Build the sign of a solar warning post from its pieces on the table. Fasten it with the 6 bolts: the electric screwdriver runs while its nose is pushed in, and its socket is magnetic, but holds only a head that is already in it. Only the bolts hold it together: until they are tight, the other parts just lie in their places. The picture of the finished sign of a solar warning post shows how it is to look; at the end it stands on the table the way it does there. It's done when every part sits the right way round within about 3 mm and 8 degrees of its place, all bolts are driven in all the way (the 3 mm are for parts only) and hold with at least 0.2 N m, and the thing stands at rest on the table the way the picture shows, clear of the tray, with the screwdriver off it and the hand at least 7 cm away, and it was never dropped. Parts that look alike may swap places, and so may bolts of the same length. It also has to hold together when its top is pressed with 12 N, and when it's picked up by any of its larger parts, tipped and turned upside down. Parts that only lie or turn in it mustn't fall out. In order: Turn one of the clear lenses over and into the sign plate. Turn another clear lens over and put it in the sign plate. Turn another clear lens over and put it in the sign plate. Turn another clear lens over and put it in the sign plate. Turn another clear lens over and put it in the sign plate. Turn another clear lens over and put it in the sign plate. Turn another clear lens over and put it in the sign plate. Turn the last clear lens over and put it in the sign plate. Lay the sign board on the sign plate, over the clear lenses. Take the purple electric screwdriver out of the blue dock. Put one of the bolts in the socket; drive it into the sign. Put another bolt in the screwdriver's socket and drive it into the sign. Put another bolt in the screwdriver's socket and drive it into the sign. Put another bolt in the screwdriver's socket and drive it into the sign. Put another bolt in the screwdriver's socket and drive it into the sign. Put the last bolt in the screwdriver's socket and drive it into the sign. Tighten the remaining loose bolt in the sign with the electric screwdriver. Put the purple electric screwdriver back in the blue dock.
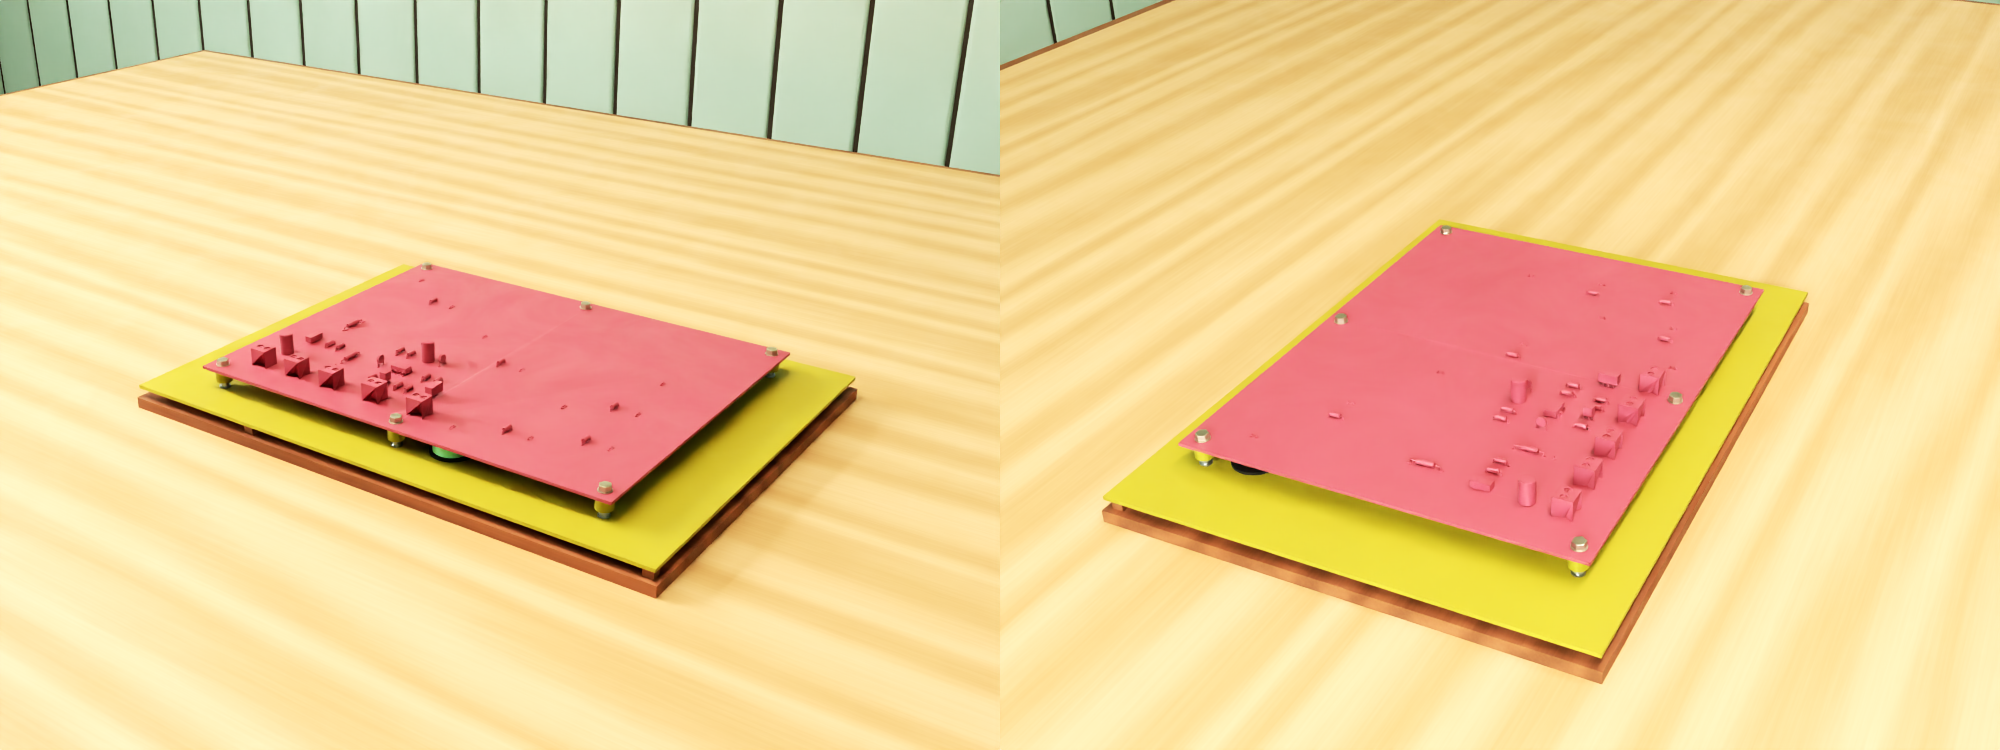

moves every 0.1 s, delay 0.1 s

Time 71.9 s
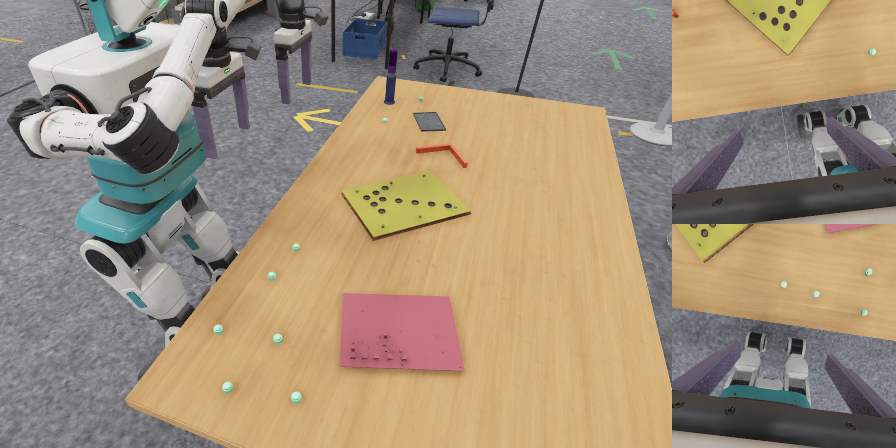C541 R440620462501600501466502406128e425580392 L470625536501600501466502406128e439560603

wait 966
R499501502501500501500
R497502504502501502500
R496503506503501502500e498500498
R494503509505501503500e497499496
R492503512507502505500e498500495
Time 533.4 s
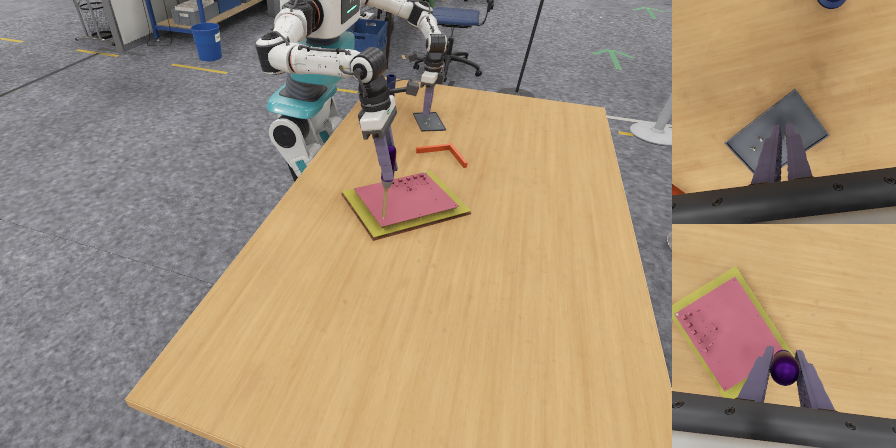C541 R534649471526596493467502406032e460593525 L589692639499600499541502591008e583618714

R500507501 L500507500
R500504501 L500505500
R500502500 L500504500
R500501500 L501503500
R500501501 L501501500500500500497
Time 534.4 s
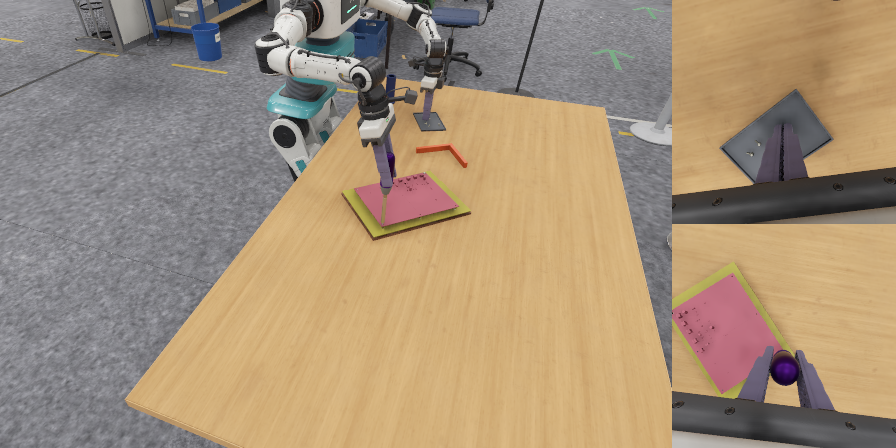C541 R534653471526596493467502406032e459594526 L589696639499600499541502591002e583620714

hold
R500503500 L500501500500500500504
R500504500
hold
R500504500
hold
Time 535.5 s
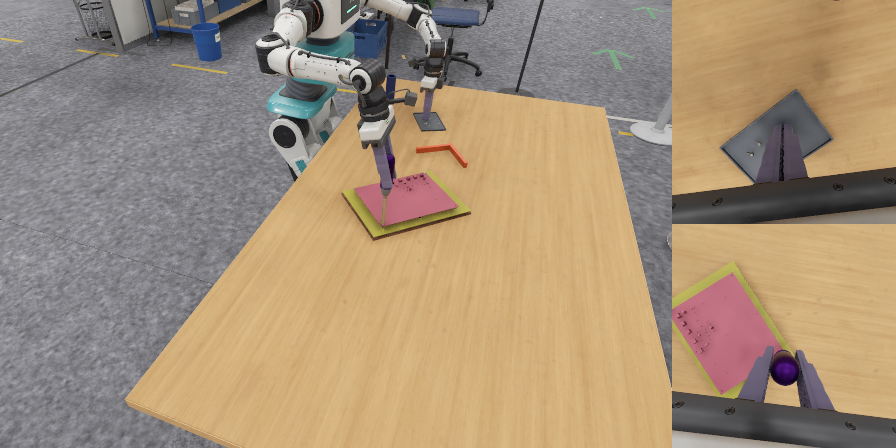C541 R534654471526596493467502406032e459594526 L589696639499600499541502591002e583620714

R500500500
R500498500
hold
R500498500
hold
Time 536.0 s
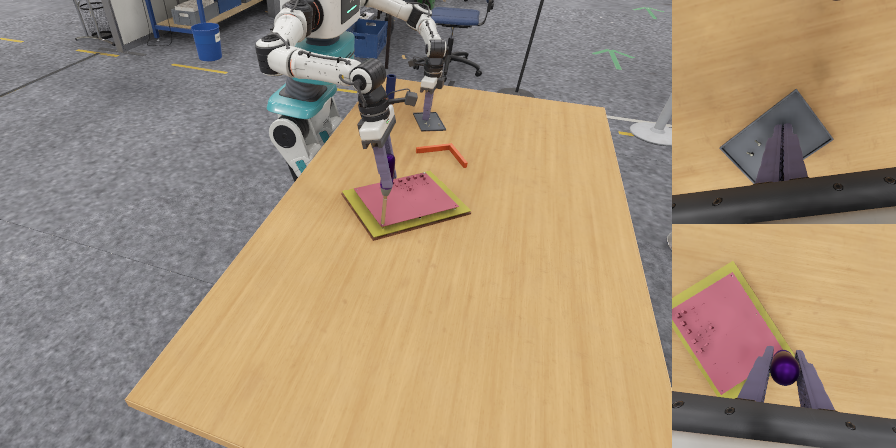C541 R534654471526596493467502406032e459594526 L589696639499600499541501591002e583620714

hold
hold
hold
hold
hold
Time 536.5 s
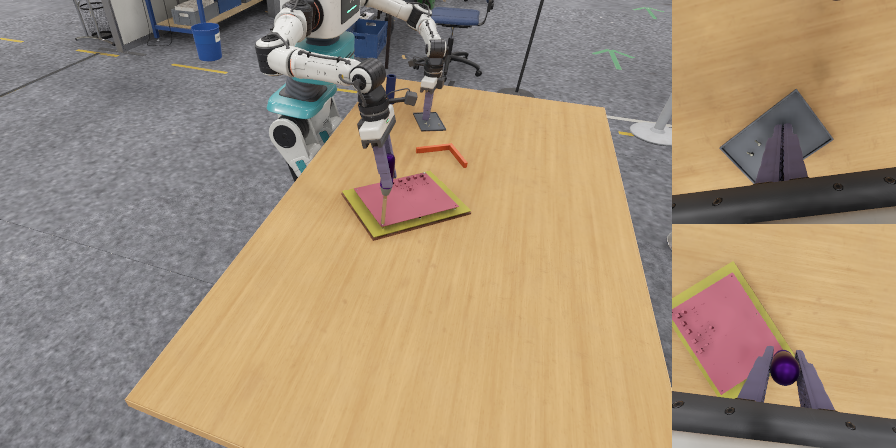C541 R534654471526596493467502406032e459594526 L589696639499600499541502591002e583620714

R501499500
hold
R500499500
hold
R500500500
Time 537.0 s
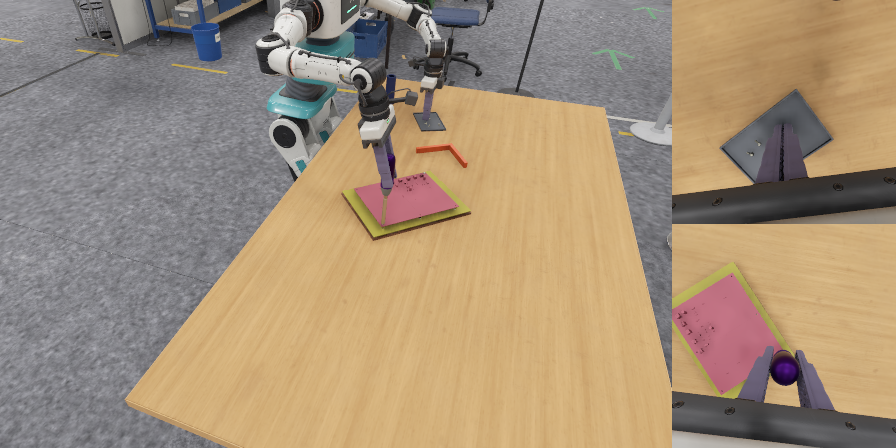C541 R534654471526596493467502406032e460594526 L589696639499600499541502591002e583620714

R500501500
R500501500
R499501500
R499502500
R500502500
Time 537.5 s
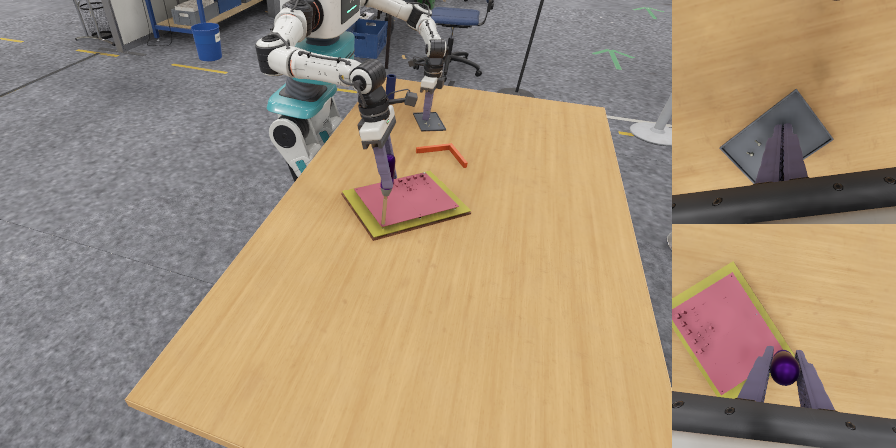C541 R534654471526596493467502406032e459594526 L589696639499600499541502591002e583620714

hold
hold
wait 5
R500503500
R500504500
R500505500
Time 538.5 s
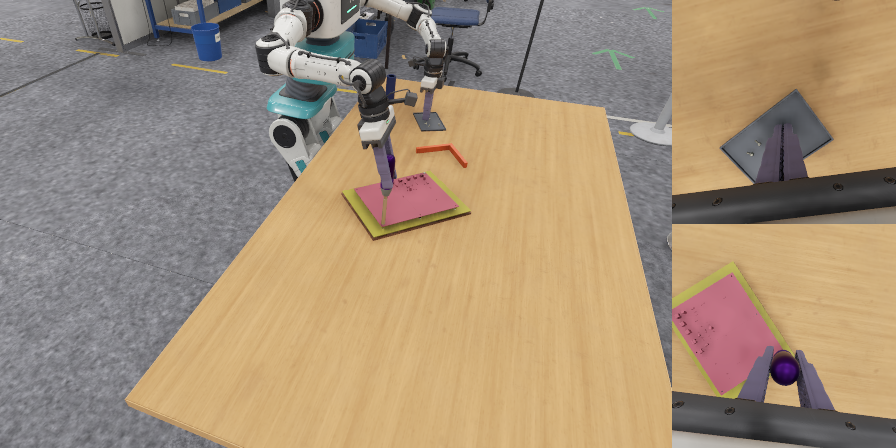C541 R534654471526596493467502406032e459594526 L589696639499600499541502591002e583620714

hold
hold
R500504500
R500505500
hold
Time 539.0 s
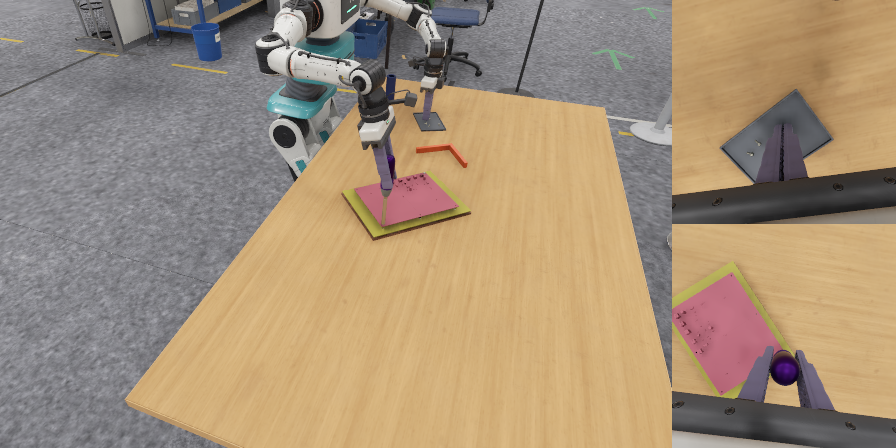C541 R534655471526596493467502406032e459594526 L589696639499600498541502591002e583620714

hold
R500505499
hold
hold
hold
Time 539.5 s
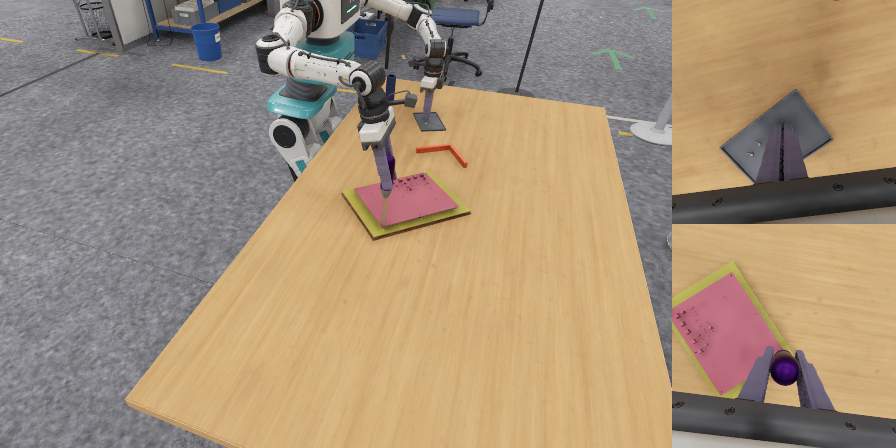C541 R534655471526596493467502406032e460594526 L589696639499600498541502591002e583620714

hold
R500503500
R500501500
R500501500
hold
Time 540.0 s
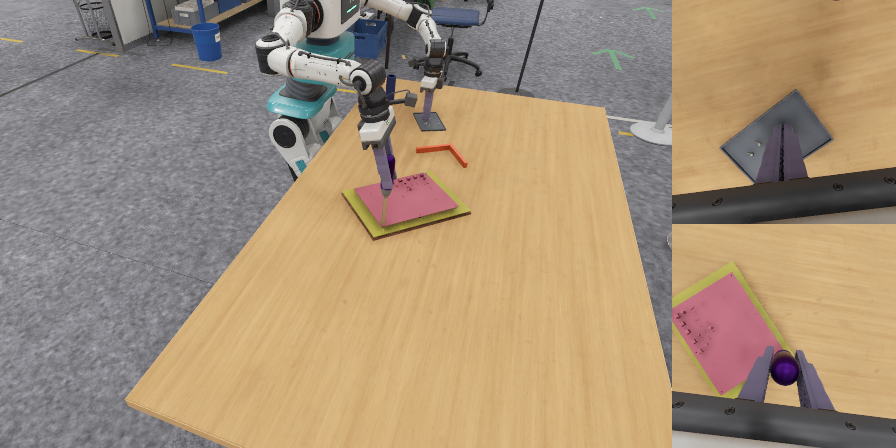C541 R534655471526596493467502406032e459594526 L589696639499600499541502591002e583620714

R500502500
hold
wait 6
L500497500
R500504500 L500486500
R500506499 L501474499500498500500
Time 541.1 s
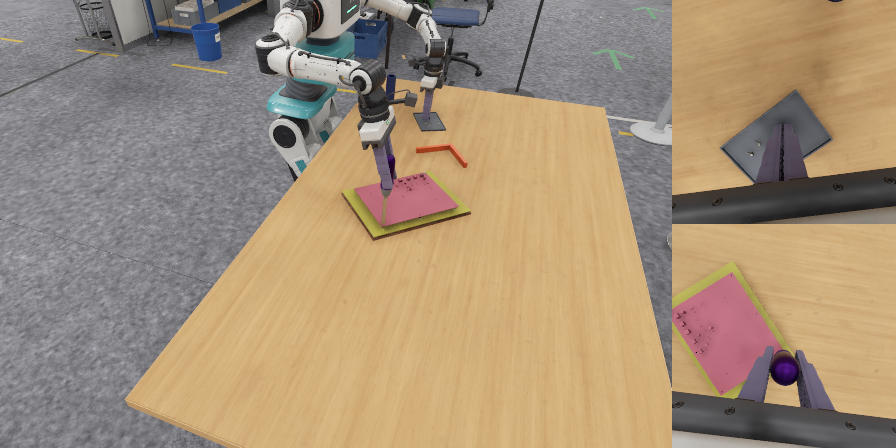C541 R534655471526596493467502406032e459594526 L589693639499600498541502591002e583619714

R500506499 L501468498500493502500
R500506500 L501471497500488504500
R500507500 L501483497499485505500
L501494496499483505500
R500507499 L501499496500482505500
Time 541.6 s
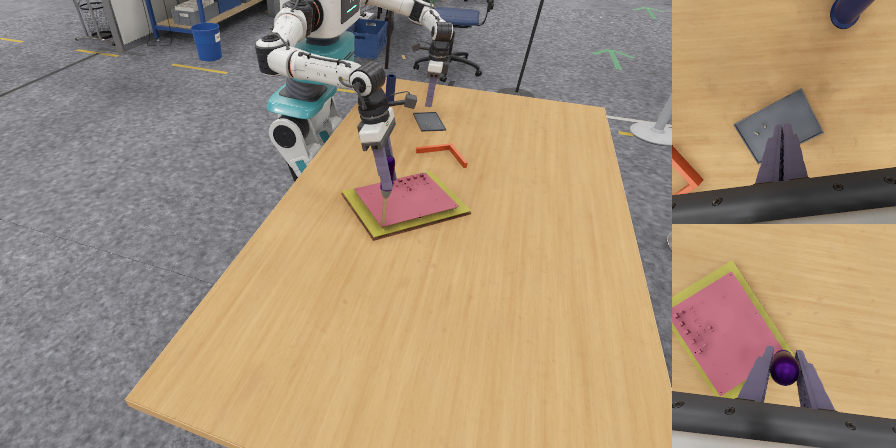C541 R534655471526596493467502406032e459594526 L589681638493600496518505598002e584616714

L501499496499483505500
L502499496499483505500
L502498496499482505500
R500507500 L501498496499482505500
L502499496499483505500
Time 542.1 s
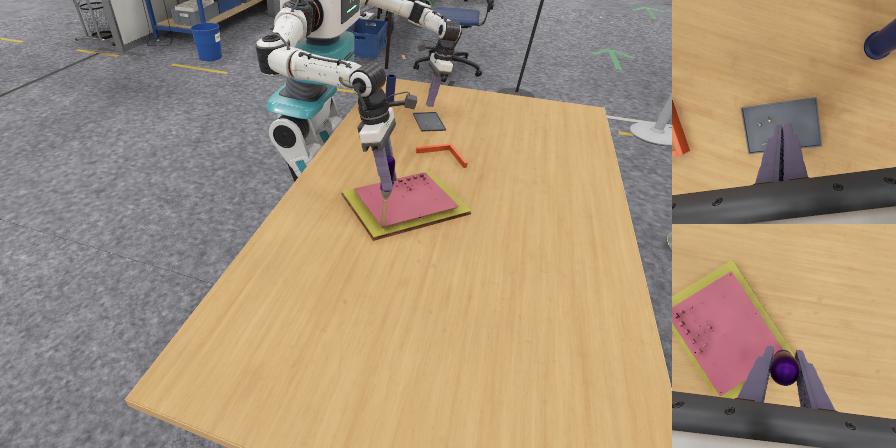C541 R534656471526596493467502406032e460594526 L590680637486599491486507599002e584617714

L502499495500483505500
L502498495500483506500
L502498496500483506500e500500502
L502499496500483506500
L502498496500483506500
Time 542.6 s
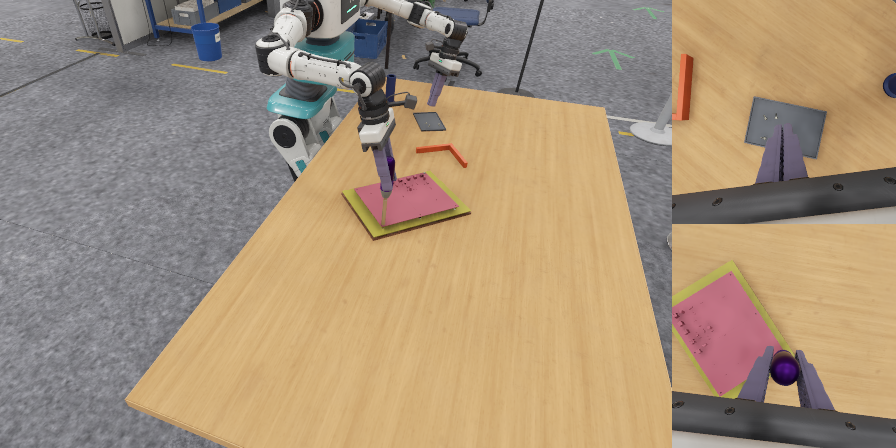C541 R534656471526596493467502406032e459594526 L590679635479596484451503587002e583619715

L502498496501483506500
L502498495501483507500
L501498495501483507500
L502499496502483507500
L502499496502483507500
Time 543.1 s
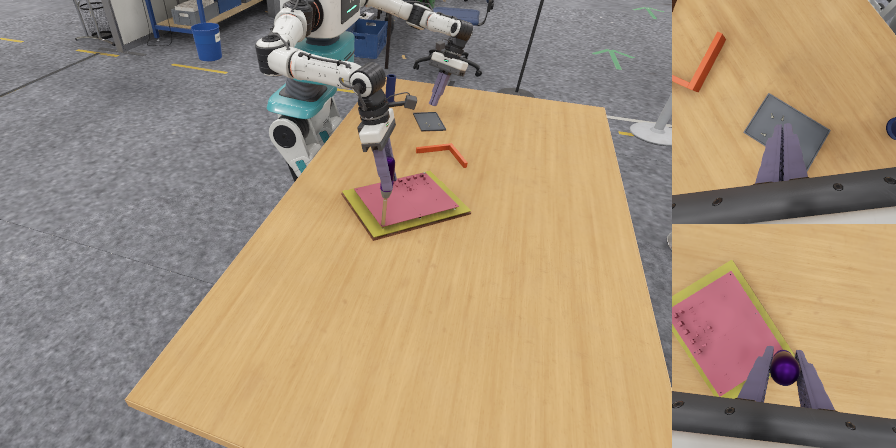C541 R534656471526596493467502406032e459594526 L591678633473594479427495568002e583620715

L501498495502484508500
L502498496502484508500
L502498496502484508500
L502498496502484508500
L502498495502484508500
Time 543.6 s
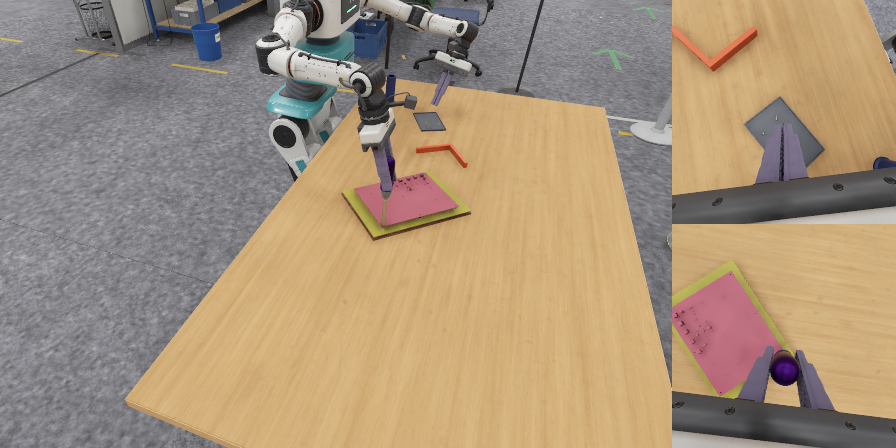C541 R534656471526596493467502406032e459594526 L591677631466590472411478539002e582622715

L502498495502484509500e500499501
L501498496503485509500
L502498497503485509500
L502498496503485509500
L502497495503485510500
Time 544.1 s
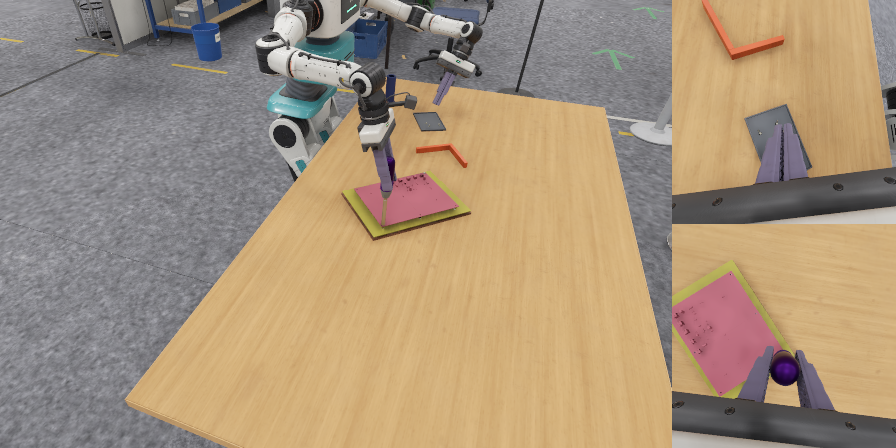C541 R534656471526596493467502406032e459594526 L592675629460585465409461509002e582622715

L502497495503485510500
L503498496504485510500
L502498496504485510500
L502498495504485510500
L503498495504486511500
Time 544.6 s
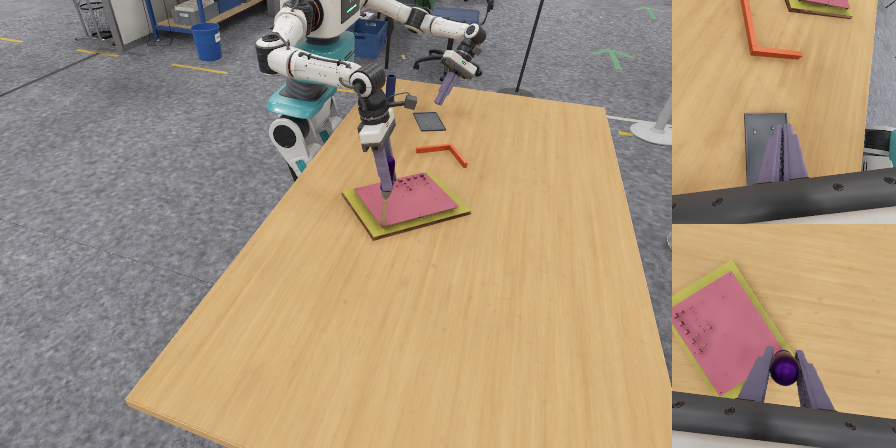C541 R534656471526596493467502406032e459594526 L592674626455579458420444480002e581624715

L502498496504486511500
L502498496504486511500
L502497495504486511500
L502497495504487511500
L502497496504487512500
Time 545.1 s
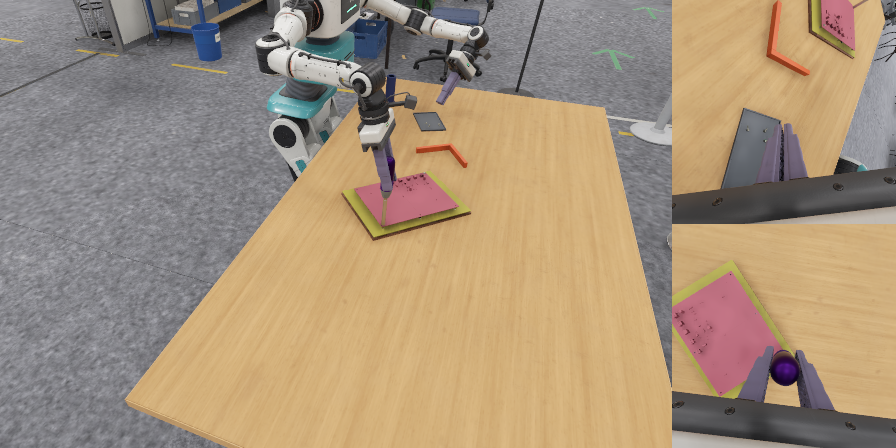C541 R534656471526596493467502406032e459594526 L593672624451573452440432458002e581625714

L502498496505487512500
L502498495505487512500
L502498495504488512500
L503498496504488513500
L503497496505488513500e501500500
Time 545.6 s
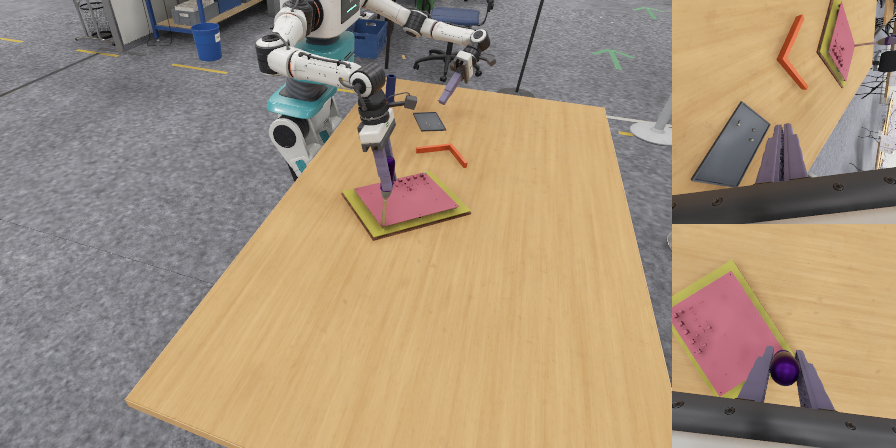C541 R534656471526596493467502406032e459594526 L594670621447564445473425439002e580626713

L502497496505488513500
L503497496505488513500
L503498496504488513500
L503498495505489514500
L503498496505489514500
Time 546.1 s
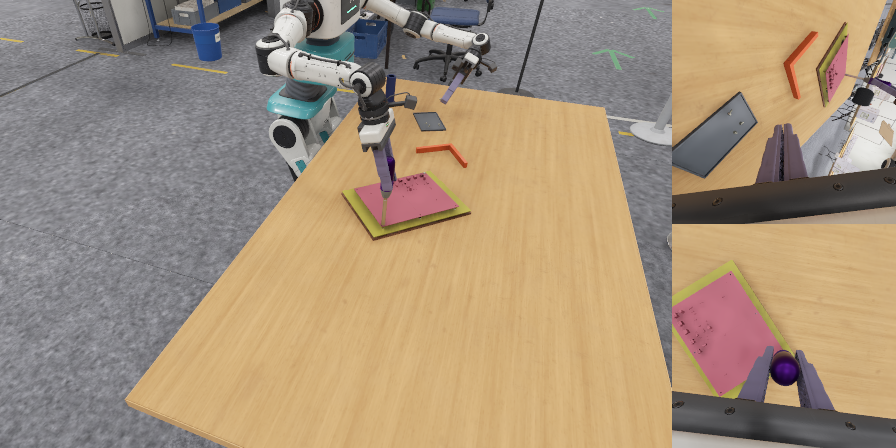C541 R534656471526596493467502406032e459595526 L595668619445556439504428431002e580627713

L503497495505489513500
L503497496505490514500
L503497495505490515500
L503498495505490514500
L503497496505490514500
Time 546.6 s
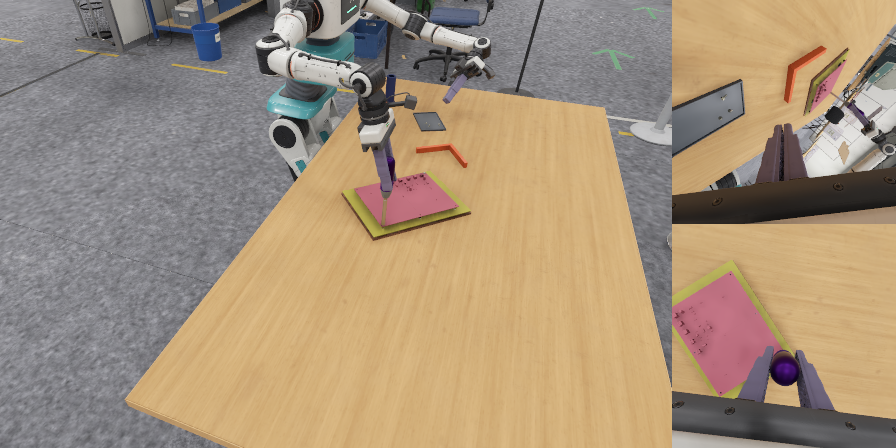C541 R534656471526596493467502406032e459595526 L597666616443547432537441428002e579628711

L503497496505490515500
L503498496505491515500
L503497496505491515500e500500500
L503497496505491515500
L503497496504491515500
